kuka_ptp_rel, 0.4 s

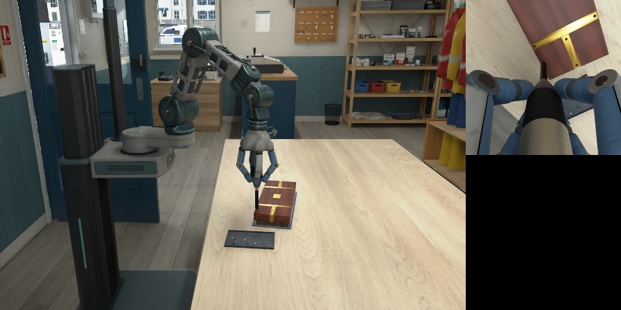R joints 14 22 18 112 7 49 41, 492 -278 919, -4 -6 -100, 12 -99 6, 25, tips 0 -27 156, 29 0 156, 0 17 157, -16 0 157. Torso joints 588. Base. Camera 431 -1495 1374, -1 95 -30, 100 1 -1

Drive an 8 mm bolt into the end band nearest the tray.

PTP_REL {A1 -0.01, A2 0.02, A3 0.42, A4 0.14, A5 -0.06, A6 -0.55, A7 0.08}
GRIP(10.2)
SET_ring({ring_x -1.0, ring_y 0.0, ring_z 0.0})
